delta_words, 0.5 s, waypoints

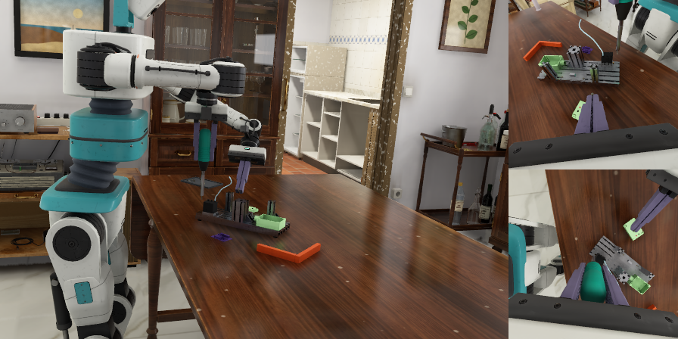R -134 324 1627, 0 100 1, 100 0 7, 37. L -17 453 1761, -13 71 -69, -98 0 18, 2. Base. Camera 1292, 2 21 98, 100 -7 0

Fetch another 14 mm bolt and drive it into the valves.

R left 1 down 34 tipaway 0 close 36 L up 1 tipaway 0 close 1 B500500500
